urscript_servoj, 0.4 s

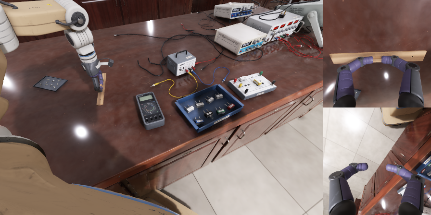R joints 136 39 -128 91 -83 33 53, 414 -366 236, 0 0 -100, 17 99 0, 39, tips 0 -28 130, 0 27 131. L joints 107 59 -116 73 -79 11 142, 405 517 80, 0 0 -100, -78 -62 0, 13, tips 0 15 129, 0 -14 130. Torso joints 431. Base. Head 28 50. Camera 96 37 535, 56 30 -77, 47 -88 0
servoj([2.3782, 0.6782, -2.2298, 1.5864, -1.4400, 0.5685, 0.9184]) # right
rq_move(177) # right
set_thumb([0.000, -0.028, 0.130]) # right
set_index([0.000, 0.027, 0.131]) # right
servoj([1.8696, 1.0241, -2.0193, 1.2676, -1.3858, 0.1968, 2.4749]) # left
rq_move(229) # left
set_thumb([0.000, 0.015, 0.129]) # left
set_index([0.000, -0.014, 0.130]) # left
set_torso([0.431])
set_base([0.000, 0.000, 0.0000])
set_head([0.4892, 0.8739])

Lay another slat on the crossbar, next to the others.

servoj([2.3831, 0.6774, -2.2296, 1.5850, -1.4431, 0.5715, 0.9163]) # right
servoj([1.9203, 1.0142, -2.0800, 1.2800, -1.3776, 0.2265, 2.4894]) # left
rq_move(255) # left
set_thumb([0.000, 0.010, 0.127]) # left
set_index([0.000, -0.004, 0.125]) # left
set_torso([0.430])
